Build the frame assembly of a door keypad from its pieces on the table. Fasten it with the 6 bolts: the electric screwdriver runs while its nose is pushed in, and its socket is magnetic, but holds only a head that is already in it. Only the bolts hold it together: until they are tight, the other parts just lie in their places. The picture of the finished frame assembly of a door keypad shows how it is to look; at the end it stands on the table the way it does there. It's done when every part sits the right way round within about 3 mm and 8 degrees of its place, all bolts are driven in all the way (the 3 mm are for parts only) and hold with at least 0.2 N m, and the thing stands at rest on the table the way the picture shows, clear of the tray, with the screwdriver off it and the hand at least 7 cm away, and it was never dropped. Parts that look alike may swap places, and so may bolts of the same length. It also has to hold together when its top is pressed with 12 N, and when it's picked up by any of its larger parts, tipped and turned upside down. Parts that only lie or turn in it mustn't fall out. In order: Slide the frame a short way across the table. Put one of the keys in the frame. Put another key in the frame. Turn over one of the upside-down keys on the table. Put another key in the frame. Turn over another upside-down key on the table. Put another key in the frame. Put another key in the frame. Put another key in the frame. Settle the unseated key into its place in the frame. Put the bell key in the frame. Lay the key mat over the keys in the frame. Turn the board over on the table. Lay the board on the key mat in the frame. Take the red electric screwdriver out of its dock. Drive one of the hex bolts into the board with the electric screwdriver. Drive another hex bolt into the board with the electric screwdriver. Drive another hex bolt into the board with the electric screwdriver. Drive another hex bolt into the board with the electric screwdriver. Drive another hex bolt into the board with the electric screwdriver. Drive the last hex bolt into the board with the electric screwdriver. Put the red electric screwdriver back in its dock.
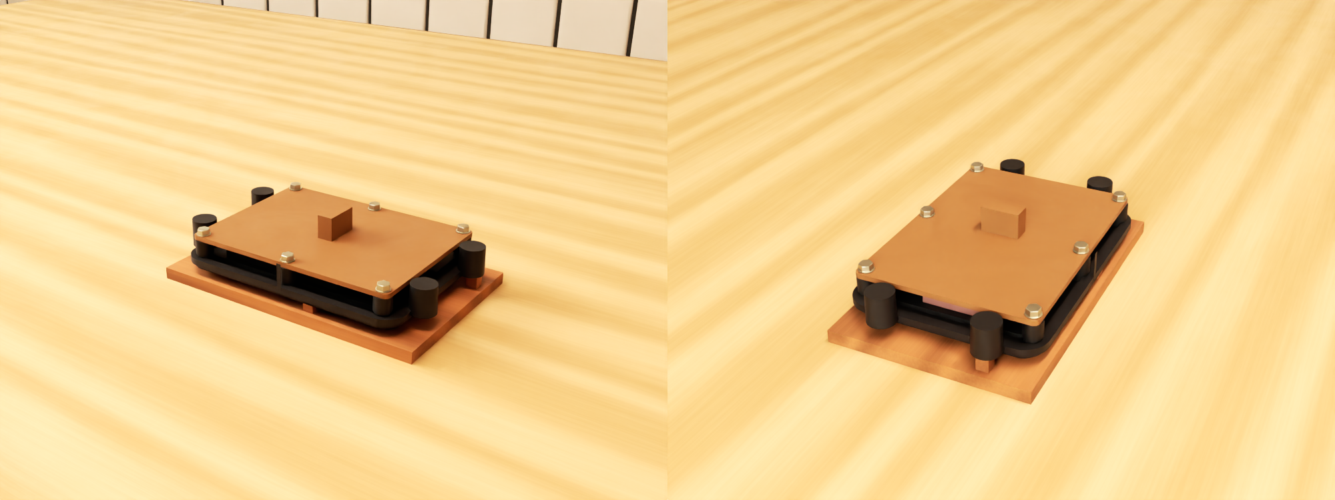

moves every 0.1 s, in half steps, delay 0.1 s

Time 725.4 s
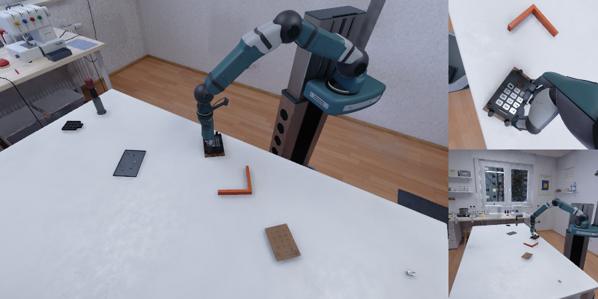C545 R490678452500580560497560420010t518529606i517565608m506543574e556565459

R493500503494532513500
R495500504494534513500
R493498503494534513500
R493498503492532512500
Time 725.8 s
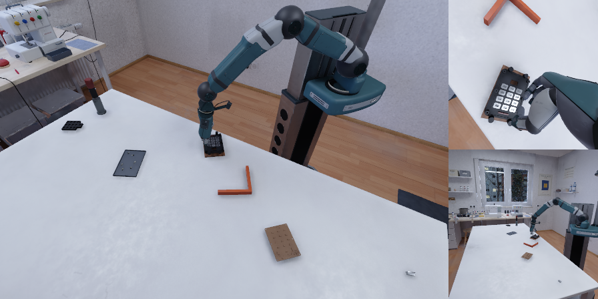C545 R489678452507583556470555422010t518529606i517565608m506543574e557562460

R495500504492532512500
R495500504491532513500
R495498504490532512500
R495498504490532512500
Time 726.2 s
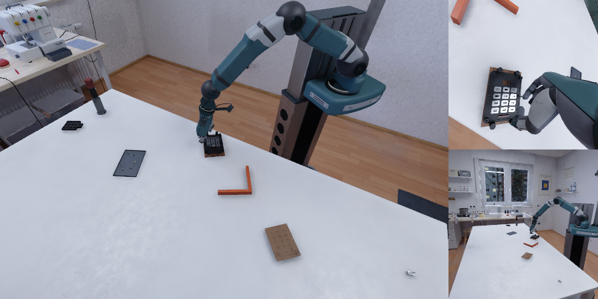C545 R488678453512587548447547429010t518529606i517565608m506543574e558560462

R496500502490532512500
R496500502488532511500
R495498504488532511500
R495498504487532513500
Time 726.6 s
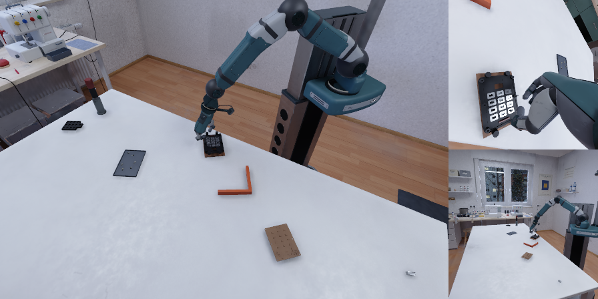C545 R487678453515592537427536442010t518529606i517565608m506543574e560557463

R495500504485532512500
R494500506485532512500
R494500506485530512500
R495500504485530512500
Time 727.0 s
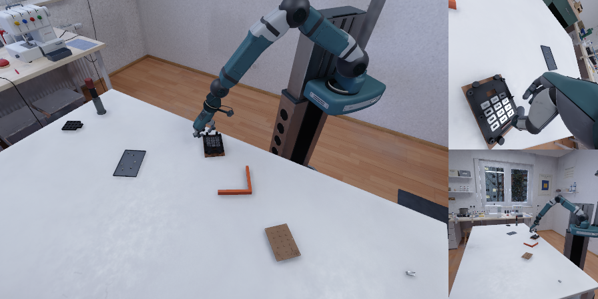C545 R485678453514596523412523459010t518529606i517565608m506543574e561555465

R496500502484530511500
R498500503484530511500
R495500504482528513500
R495500504482528513500
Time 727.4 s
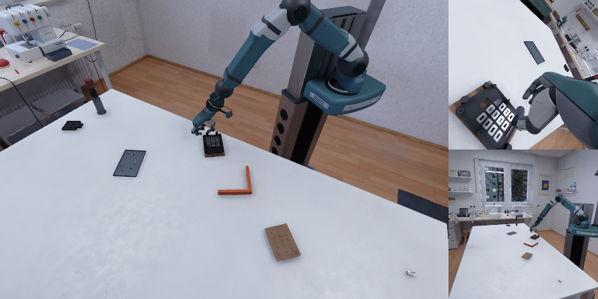C545 R484678453510599508403511478010t518529606i517565608m506543574e561554466

R495502504482526510500
R492504505485524509500
R485514509488516507500
R479524510495508504500
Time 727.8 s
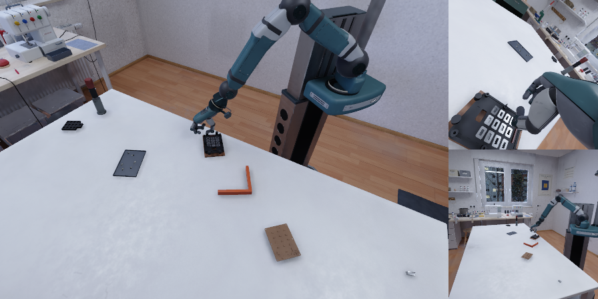C545 R483679454502600494400502497010t518529606i517565608m506543574e561554467

R484518506
R493506503
R501500503500500500500
hold
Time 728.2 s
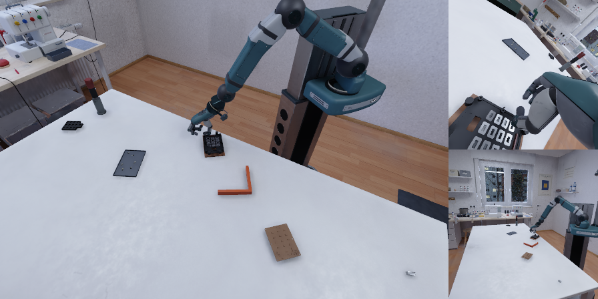C545 R479682455500600492400500501010t518529606i517565608m506543574e559558468

hold
hold
hold
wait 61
R508502491500498500500
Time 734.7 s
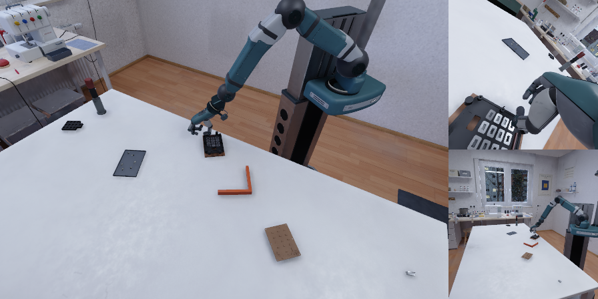C545 R479682455500600492400500501010t518529606i517565608m506543574e559558468

R523506475500496500500
R535510463500492500500
R540512459500492500500
R534516465500494500500
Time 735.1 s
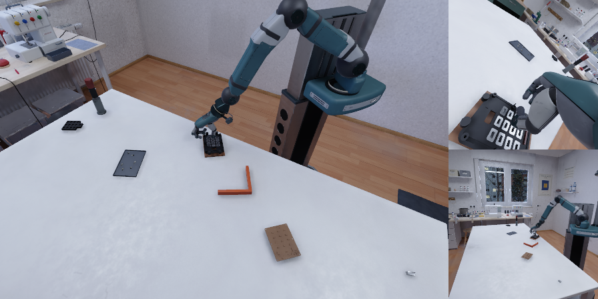C545 R485684450500600492400500497010t518529606i517565608m506543574e559557466

R521522478500496500500
R508522491
R500512496
hold
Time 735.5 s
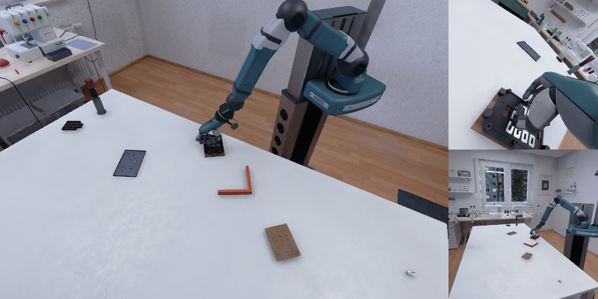C545 R489688446500600492400500494010t518529606i517565608m506543574e559558463

hold
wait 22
R502502501
R503508499
R501512498500500500500
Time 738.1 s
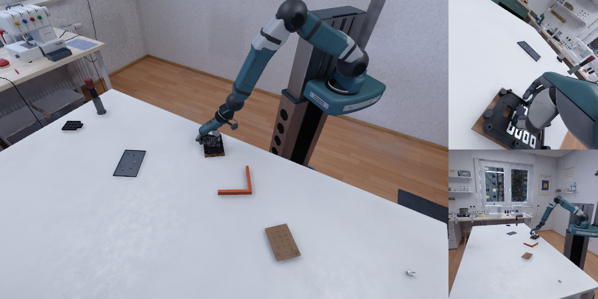C545 R489688446500600492400500494010t518529606i517565608m506543574e559559463

R500510500
R500508500
R500506500
R500506500
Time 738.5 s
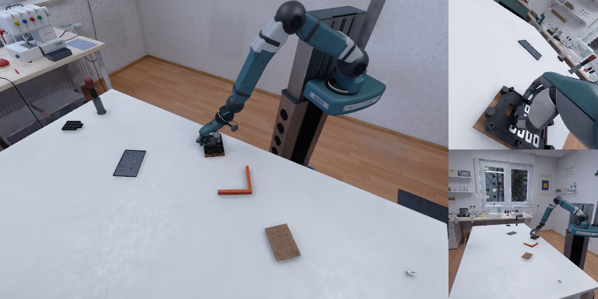C545 R489690446501600492400500494010t518529606i517565608m506543574e558560463

hold
Rt500500501
hold
hold
hold
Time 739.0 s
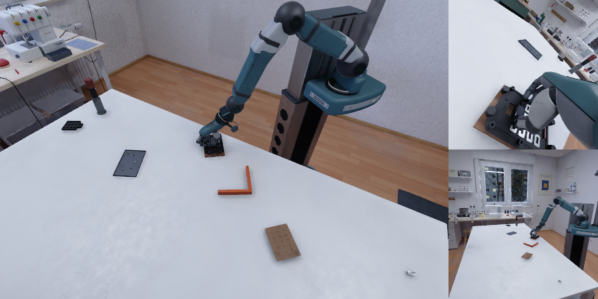C545 R489691446500600492400500494010t518529606i517565608m506543574e558561463

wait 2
Rt500505501i501495500
hold
Ri501495500
R498502499t500502500i500495500
Rt500497500i500499500
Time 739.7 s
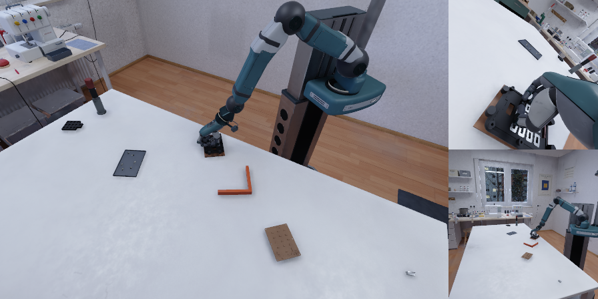C545 R489691446501600492400500494004t518533606i518561608m506543574e558561463

Rt500499499i500498499m500500499
Rm500500497
Rt500502500i500498499
Rm500500497
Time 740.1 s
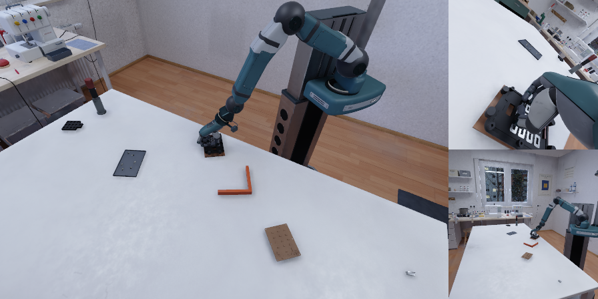C545 R489691446501600492400500494005t517531606i518559608m506543573e558561463

Rm500500497
R500502500
hold
Rm500501499
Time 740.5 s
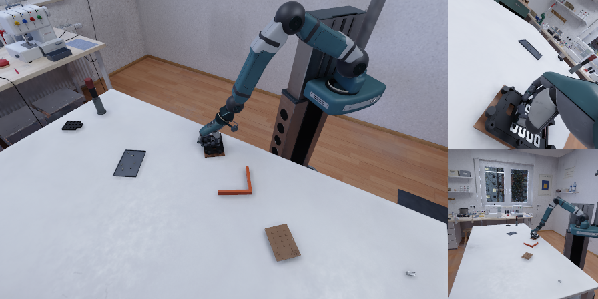C545 R489691446500600492400500494004t517533606i518559608m506543569e558561463

hold
hold
hold
hold
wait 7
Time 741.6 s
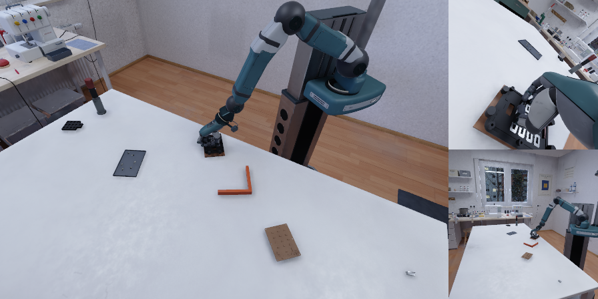C545 R489691446500600492400500494004t517533606i518559608m506544568e558561463

hold
hold
hold
hold
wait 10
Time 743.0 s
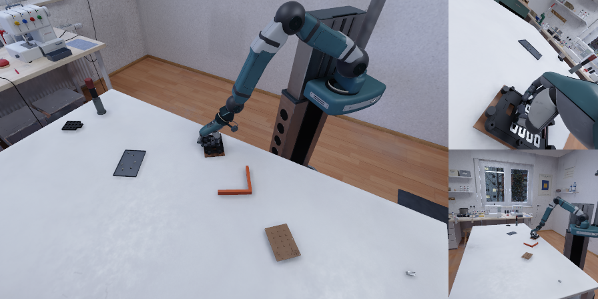C545 R489691446500600492400500494004t517533606i518559608m506544568e558561463

hold
hold
hold
hold
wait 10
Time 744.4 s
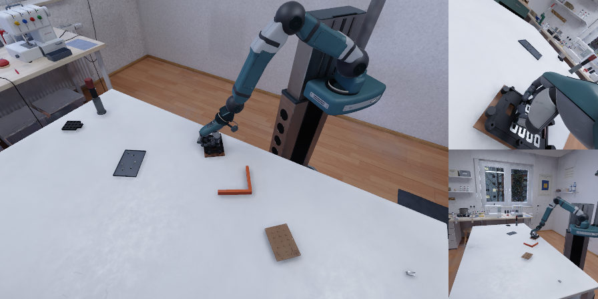C545 R489691446500600492400500494004t517533606i518559608m506544568e558561463

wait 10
Rt500501499
hold
hold
hold
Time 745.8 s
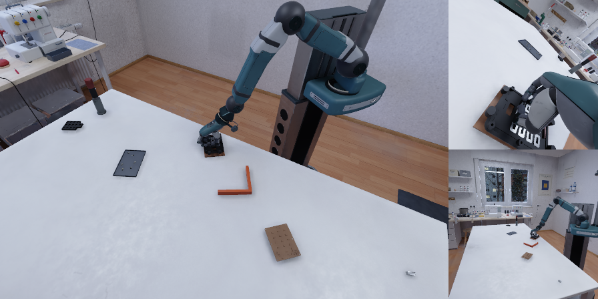C545 R489691446500600492400500494004t517533606i518559608m506544568e558561463

hold
hold
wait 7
R497500501
R497498501
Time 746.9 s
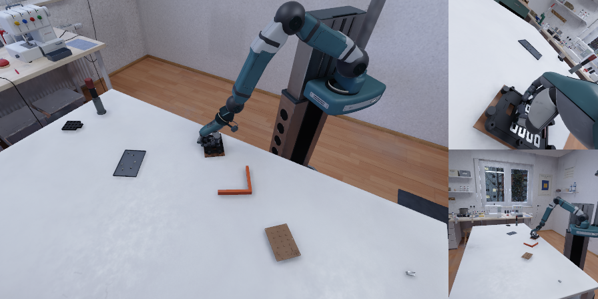C545 R489691446500600492400500494004t517533606i518559608m506544568e558561463

R497496501
R498496499
R500496500
R500496500
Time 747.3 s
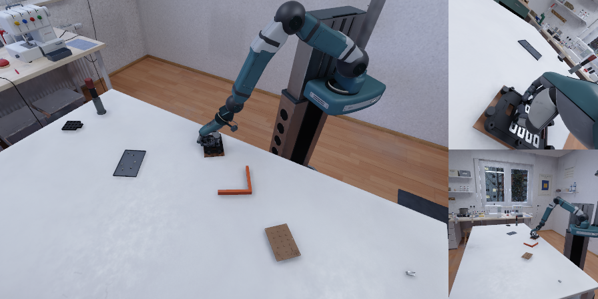C545 R489690446500600492400500494004t517533606i518559608m506544568e558560463

hold
hold
hold
hold
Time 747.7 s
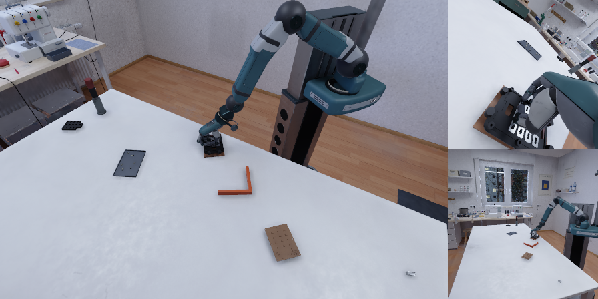C545 R488690446500600492400500494004t517533606i518559608m506544568e558560463

hold
hold
hold
hold
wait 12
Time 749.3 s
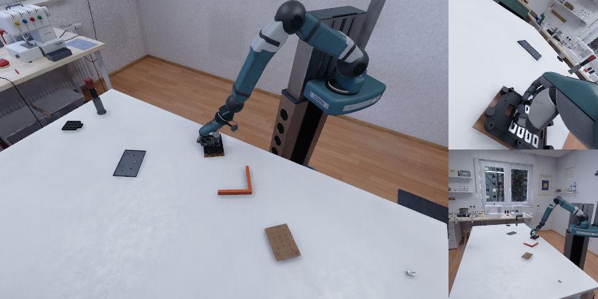C545 R488690446500600492400500494004t517533606i518559608m506544568e558560463

hold
hold
hold
hold
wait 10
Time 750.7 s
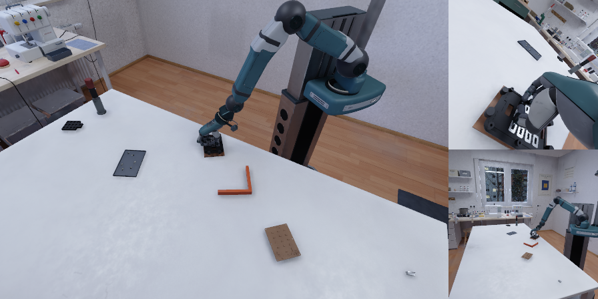C545 R488690446500600492400500494004t517533606i518559608m506544568e558560463

hold
hold
hold
hold
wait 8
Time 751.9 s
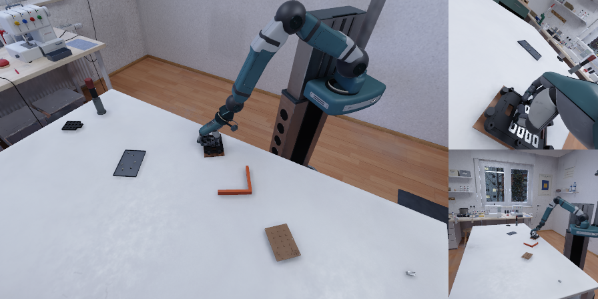C545 R488690446500600492400500494004t517533606i518559608m506544568e558560463

hold
hold
hold
hold
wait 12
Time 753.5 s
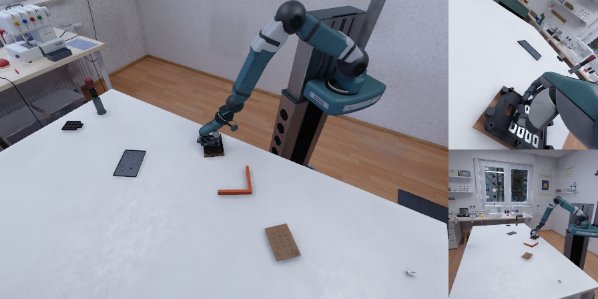C545 R488690446500600492400500494004t517533606i518559608m506544568e558560463

hold
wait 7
R500502500
R501502498
R501502498
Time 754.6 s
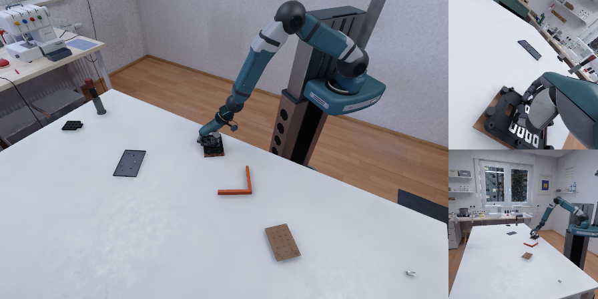C545 R489690446500600492400500494004t517533606i518559608m506544568e558560463

hold
hold
R502500501
hold
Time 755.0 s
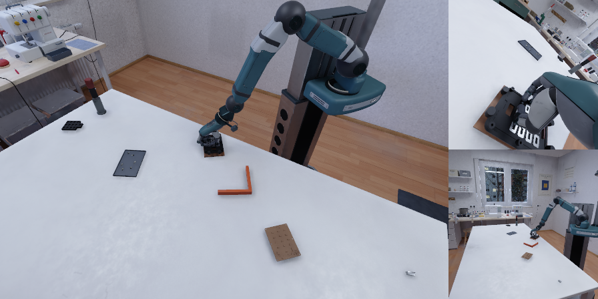C545 R489690446500600492400500494004t517533606i518559608m506544568e558560463

R499502502
hold
hold
hold
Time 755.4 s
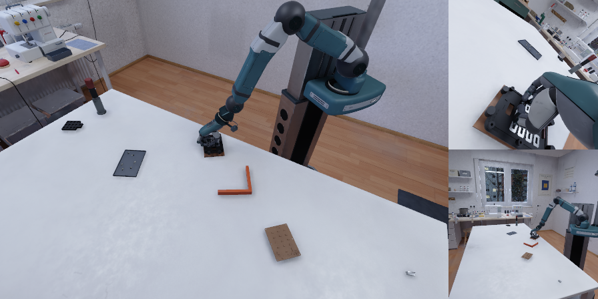C545 R489690446501600492400500494004t517533606i518559608m506544568e558560463

R498500499
R499500497
hold
R501500498
